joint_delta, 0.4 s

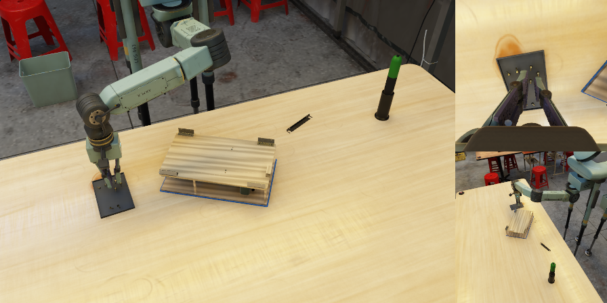R joints -10 107 98 91 73 82 -71, 676 -320 803, 0 0 -100, 13 99 0, 11. Torso joints 570. Base. Camera 1618 -281 1713, -70 23 -68, 34 94 -3

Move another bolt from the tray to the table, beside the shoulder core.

R513482517470514491518500
